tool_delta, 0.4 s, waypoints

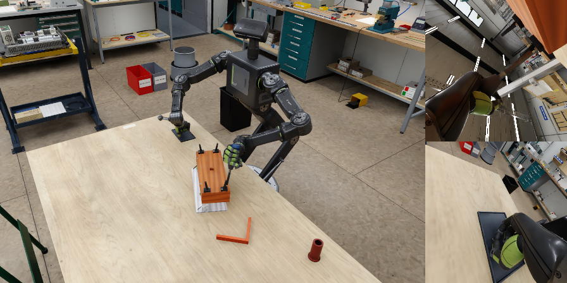R -172 1105 1684, 1 100 3, 21 -3 98, 0, tips 17 40 105, 20 52 107, 7 44 66, -10 42 58, -21 41 52. L 125 849 1084, 37 -21 -90, 92 20 33, 0, tips 16 -43 124, 17 -52 123, 6 -42 77, -10 -38 74, -22 -36 71. Base. Camera 1103, 1 56 83, 100 -2 0

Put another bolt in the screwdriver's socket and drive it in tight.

R500501499t501502500i500496498m500500500r500500500l500500500 L496499502500501500500t502485494i502512495m500499496r500498492l502498488 B500500500
